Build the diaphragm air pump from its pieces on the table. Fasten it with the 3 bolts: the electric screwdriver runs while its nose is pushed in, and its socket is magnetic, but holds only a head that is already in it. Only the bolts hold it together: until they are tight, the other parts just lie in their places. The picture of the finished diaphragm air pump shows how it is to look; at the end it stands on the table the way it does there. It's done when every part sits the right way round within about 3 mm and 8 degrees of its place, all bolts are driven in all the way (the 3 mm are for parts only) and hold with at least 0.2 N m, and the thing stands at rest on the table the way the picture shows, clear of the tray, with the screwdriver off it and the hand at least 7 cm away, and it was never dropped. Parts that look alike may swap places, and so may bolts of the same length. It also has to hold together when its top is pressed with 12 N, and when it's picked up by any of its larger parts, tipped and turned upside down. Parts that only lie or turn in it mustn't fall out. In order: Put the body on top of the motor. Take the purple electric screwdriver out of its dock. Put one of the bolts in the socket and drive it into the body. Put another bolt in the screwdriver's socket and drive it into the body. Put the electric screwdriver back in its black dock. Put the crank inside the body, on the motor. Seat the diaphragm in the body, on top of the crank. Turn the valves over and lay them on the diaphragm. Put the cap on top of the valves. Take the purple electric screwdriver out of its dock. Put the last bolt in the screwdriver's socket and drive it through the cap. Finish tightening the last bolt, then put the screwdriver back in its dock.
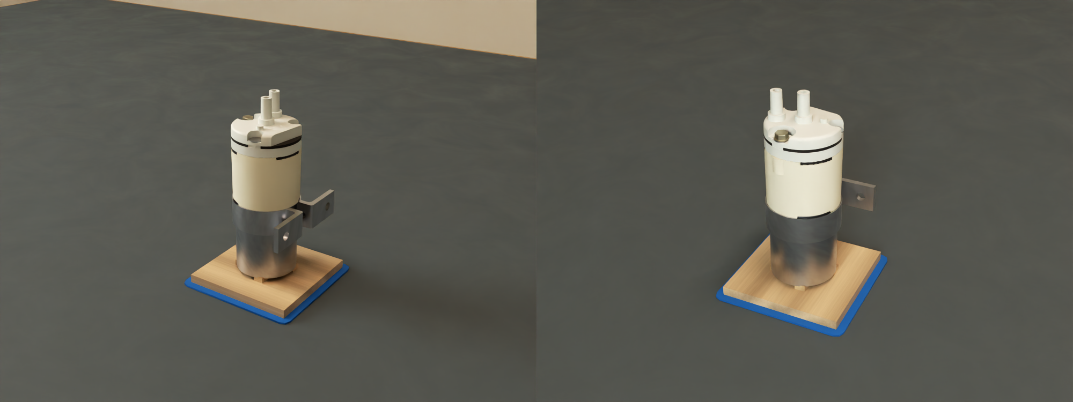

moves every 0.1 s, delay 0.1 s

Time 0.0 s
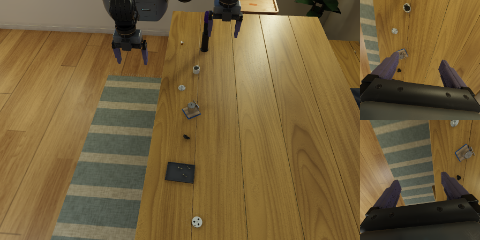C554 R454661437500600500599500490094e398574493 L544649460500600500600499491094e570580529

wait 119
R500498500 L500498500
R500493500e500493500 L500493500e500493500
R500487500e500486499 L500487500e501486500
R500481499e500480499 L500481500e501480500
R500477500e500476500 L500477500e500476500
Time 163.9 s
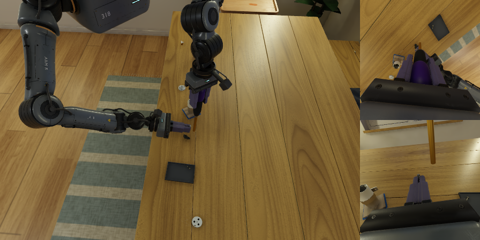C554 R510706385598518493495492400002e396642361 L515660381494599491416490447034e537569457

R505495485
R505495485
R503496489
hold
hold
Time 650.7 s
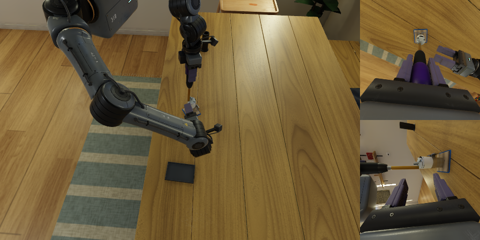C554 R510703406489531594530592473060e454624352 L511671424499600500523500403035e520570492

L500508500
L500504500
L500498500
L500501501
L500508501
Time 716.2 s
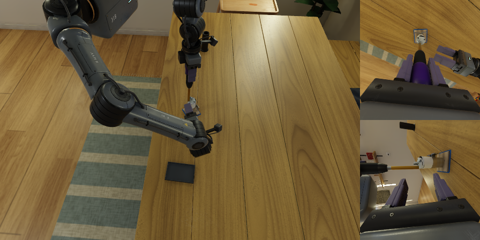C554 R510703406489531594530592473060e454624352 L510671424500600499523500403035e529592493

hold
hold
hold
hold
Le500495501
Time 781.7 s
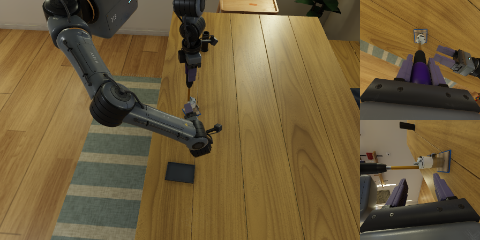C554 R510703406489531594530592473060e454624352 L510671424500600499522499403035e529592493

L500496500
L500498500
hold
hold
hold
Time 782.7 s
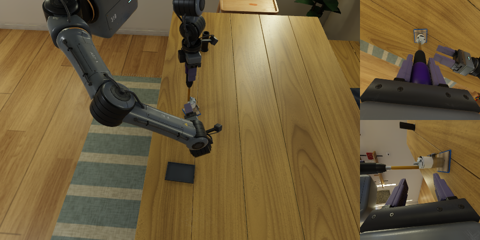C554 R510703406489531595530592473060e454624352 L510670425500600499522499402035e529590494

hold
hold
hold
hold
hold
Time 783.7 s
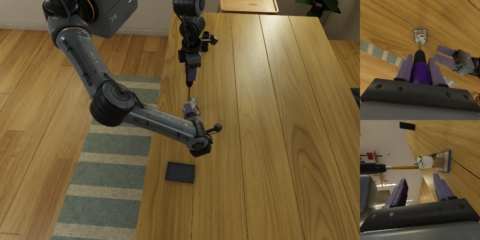C554 R510703406489531595530592473060e454624352 L510670425500600499522499402035e529590494

hold
hold
hold
hold
hold
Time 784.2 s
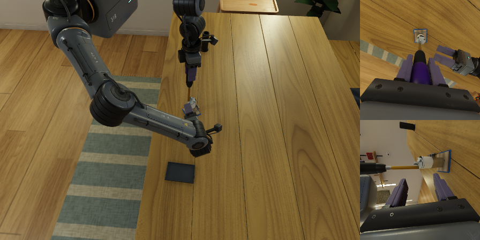C554 R510703406489531595530592473060e454624352 L510670425500600499522499402035e529590494

hold
hold
hold
hold
hold
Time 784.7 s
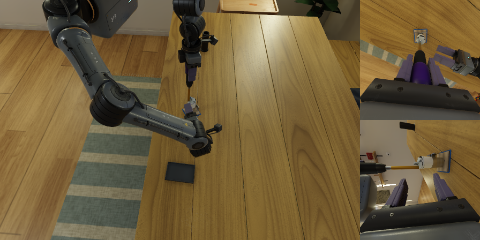C554 R510703406489531595530592473060e454624352 L510670425500600499522499402035e529590494

hold
L500502500
L500507500
hold
L500499500
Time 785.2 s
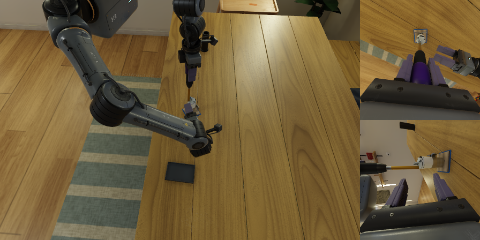C554 R510703406489531594530592473060e454624352 L510671424500600499522499403035e529591494

hold
L500506500
hold
L500499500
hold
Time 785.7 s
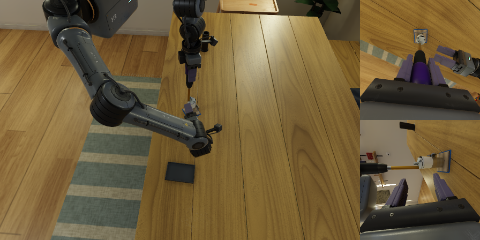C554 R510703406489531594530592473060e454624352 L510671424500600499523500403035e529591493

L500506500
hold
L500499500
hold
L500506500
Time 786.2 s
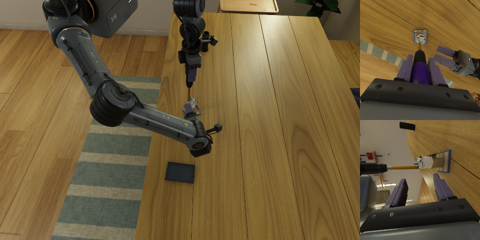C554 R510703406489531594530592473060e454624352 L510670424500600499523500403035e529591493

hold
L500499500
hold
L500506500
hold
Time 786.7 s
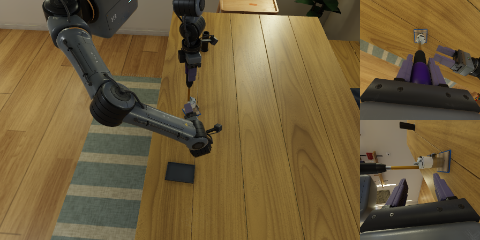C554 R510703406489531594530592473060e454624352 L510670424500600499522499403035e529591493

L500499500
hold
L500506500
hold
L500499500
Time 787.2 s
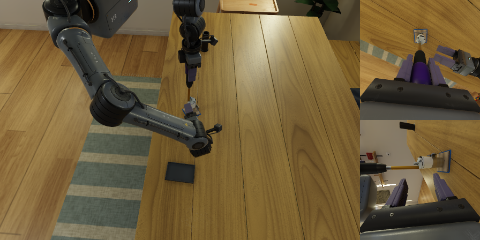C554 R510703406489531594530592473060e454624352 L510671424500600499522499403035e529591493

hold
L500506500
hold
L500499500
hold
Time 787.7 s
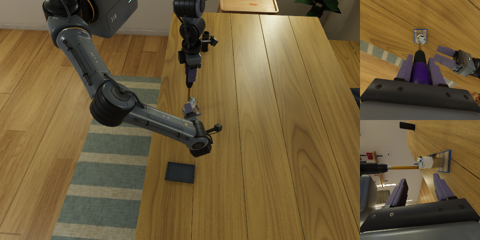C554 R510703406489531594530592473060e454624352 L510671424500600499523500403035e529591493

L500506500
hold
L500499500
hold
L500506500
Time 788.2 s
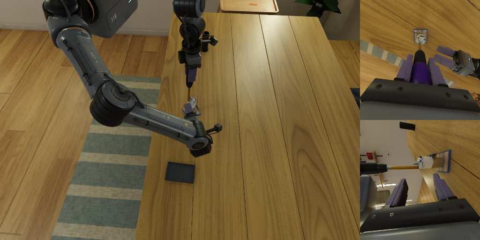C554 R510703406489531594530592473060e454624352 L510671424500600499523500403035e529591493

hold
L500499500
hold
L500506500
hold
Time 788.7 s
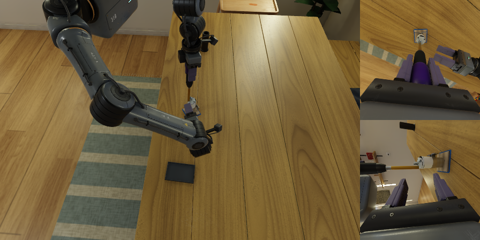C554 R510703406489531594530592473060e454624352 L510670424500600499522499403035e529591494

L500499500
hold
L500506500
hold
L500499500
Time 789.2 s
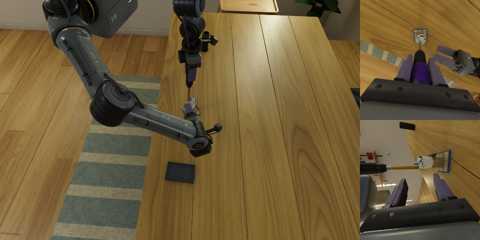C554 R510703406489531594530592473060e454624352 L510671424500600499522499403035e529591493

hold
L500506500
hold
L500499500
hold
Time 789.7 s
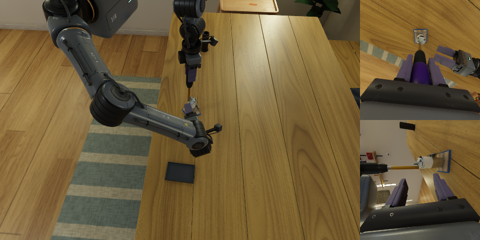C554 R510703406489531594530592473060e454624352 L510671424500600499523500403035e529591493

L500506500
hold
L500499500
hold
L500506500
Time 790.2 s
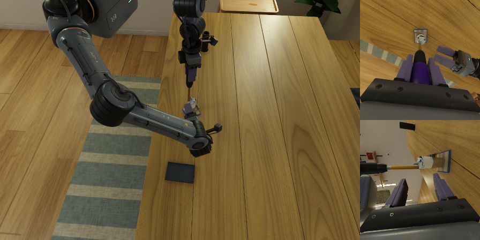C554 R510703406489531594530592473060e454624352 L510671424500600499523500403035e529591493

hold
L500499500
hold
L500506500
hold
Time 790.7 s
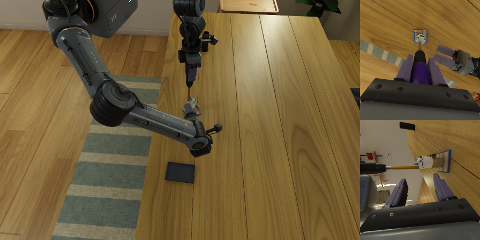C554 R510703406489531594530592473060e454624352 L510670424500600499522499403035e529591494

L500499500
hold
L500506500
hold
L500499500
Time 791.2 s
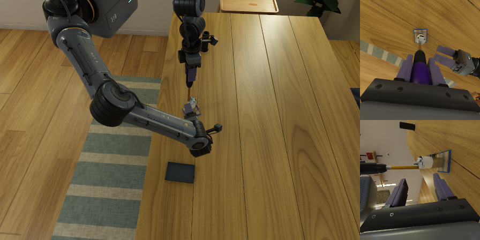C554 R510703406489531594530592473060e454624352 L510671424500600499522499403035e529592494

hold
L500506500
hold
L500499500
hold
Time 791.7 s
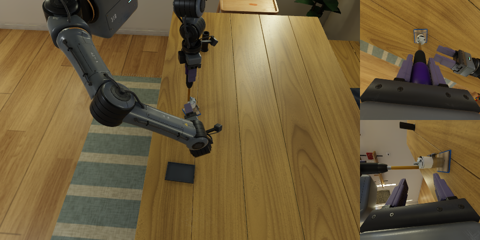C554 R510703406489531594530592473060e454624352 L510671424500600499523500403035e529592493

L500506500
hold
L500499500
hold
L500506500
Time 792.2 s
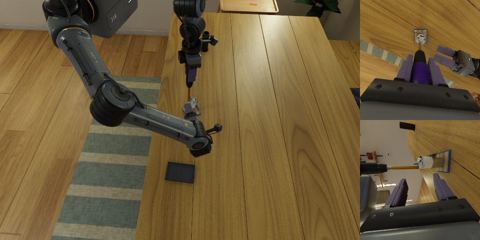C554 R510703406489531594530592473060e454624352 L510671424500600499523500403035e529591493

hold
L500499500
hold
L500506500
hold
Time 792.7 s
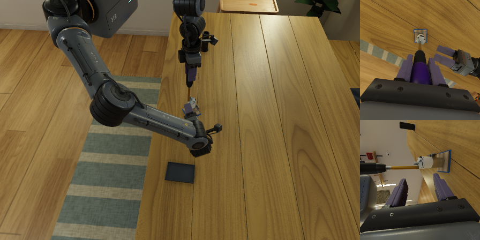C554 R510703406489531594530592473060e454624352 L510670424500600499522499403035e529591494

L500499500
L500497500
L500498500
hold
hold
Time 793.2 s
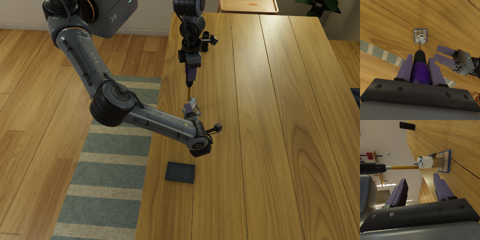C554 R510703406489531595530592473060e454624352 L510670425500600499522499402035e529591494

hold
Le499496500
hold
hold
hold
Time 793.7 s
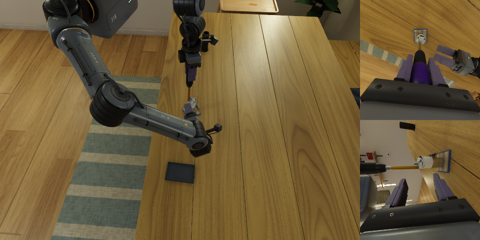C554 R510703406489531595530592473060e454624352 L510670425500600499522499403035e529590494

hold
hold
L500503500
L500508500
L500506500
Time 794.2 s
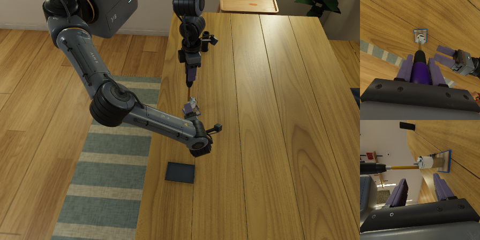C554 R510702406489531594530592473060e454624352 L510670424500600499522499402035e529590494

L500498500
L500500500
L500507500
L500505500
L500498500
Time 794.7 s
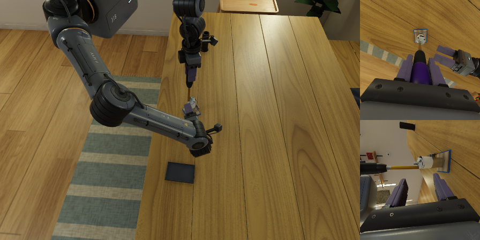C554 R510703406489531595530592473060e454624352 L510671424500600499522500403035e529591493

L500500501
L500507500
L500505500
L500498500
L500500500
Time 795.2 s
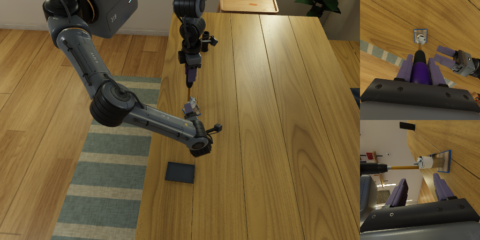C554 R510703406489531594530592473060e454624352 L510671424500600499523500403035e529591493

L500507500
L500506500
L500498500
L500499501
L500507500
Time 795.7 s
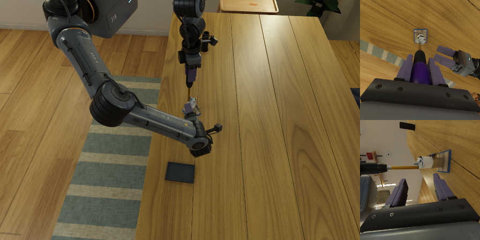C554 R510703406489531594530592473060e454624352 L510670424500600499523500403035e529591493

L500506500
L500498500
L500500500
L500507500
L500506500
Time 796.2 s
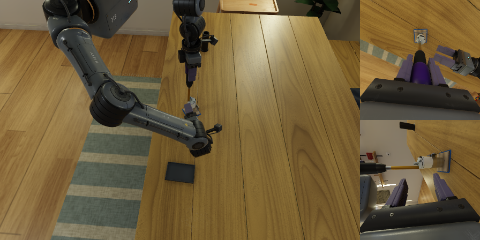C554 R510703406489531594530592473060e454624352 L510671424500600499522499403035e529591494

L500498500
L500499500
L500507500
L500506500
L500498500
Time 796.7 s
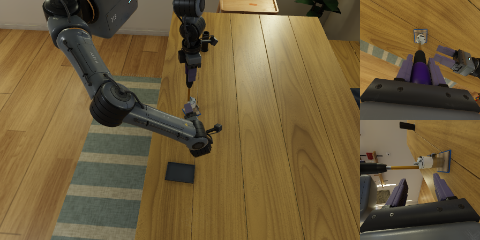C554 R510703406489531594530592473060e454624352 L510671424500600499522499403035e529591493

L500500500
L500507500
L500506500
L500498500
L500499500
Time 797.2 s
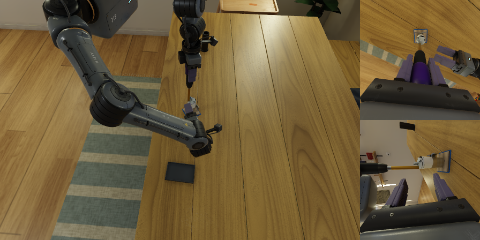C554 R510703406489531594530592473060e454624352 L510671424500600499523500403035e529591493

L500507500
L500506500
L500498500
L500500500
L500507500
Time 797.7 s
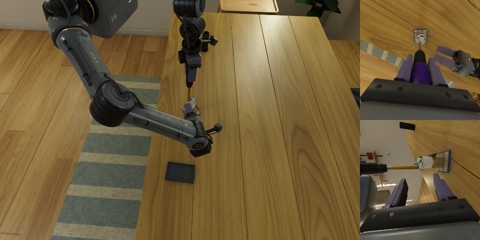C554 R510703406489531594530592473060e454624352 L510671424500600499523500403035e529591493

L500506500
L500498500
L500500500
L500507500
L500506500
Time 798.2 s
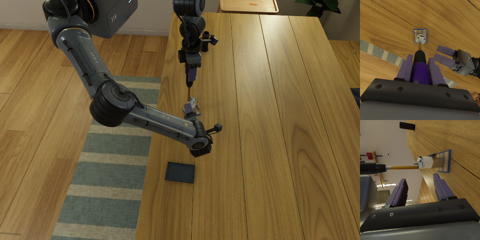C554 R510703406489531594530592473060e454624352 L510671424500600499522499403035e529591493

L500498500
L500500500
L500507500
L500506500
L500498500
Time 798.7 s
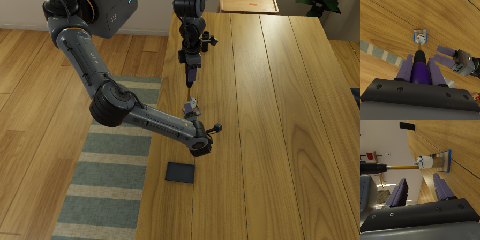C554 R510703406489531594530592473060e454624352 L510671424500600499522499403035e529592493

L500500500
L500507500
L500506500
L500498500
L500500500
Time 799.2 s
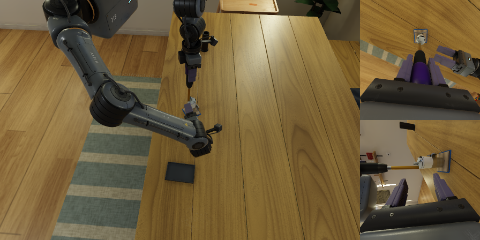C554 R510703406489531594530592473060e454624352 L510671424500600499523500403035e529592493

L500507500
L500506500
L500498500
L500500500
L500507500
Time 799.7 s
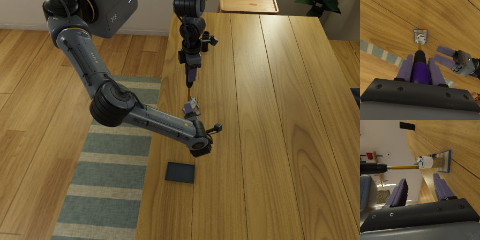C554 R510703406489531594530592473060e454624352 L510671424500600499523499403035e529591493

L500506500
L500498500
L500500500
L500507500
L500506500
